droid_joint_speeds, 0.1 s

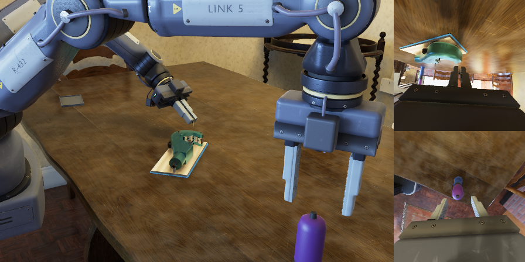R joints 50 37 -8 32 -7 94 -87, 362 -707 240, 0 -1 -100, 50 -86 0, 58. L joints -1 60 0 75 52 45 63, 615 -7 71, 18 -81 -56, 97 22 -1, 6. Torso joints 456. Base. Camera -16 -1023 511, 50 78 -37, 84 -54 1

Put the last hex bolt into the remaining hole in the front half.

[0.00, 0.00, 0.00, 0.00, 0.00, 0.00, 0.00, 0.47, 0.00, -0.01, 0.06, 0.06, 0.04, -0.13, -0.14, 1.00, 0.000, 0.000, 0.000, 0.00]
